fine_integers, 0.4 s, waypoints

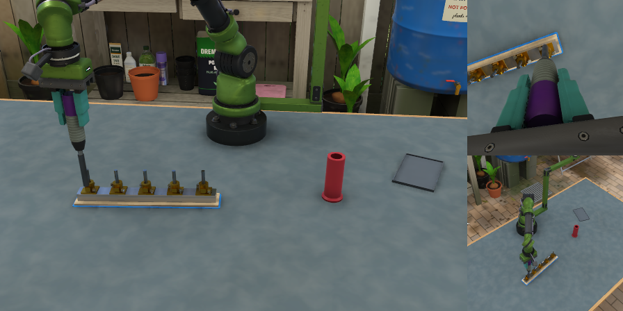R 383 -291 214, 0 0 -100, -8 -100 0, 32. Camera 1293 145 668, -86 -10 -50, -11 99 -1
38340,-29055,21358,-31357,1189,29,3168

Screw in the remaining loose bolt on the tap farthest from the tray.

37657,-27570,20892,-31353,1190,-7,0
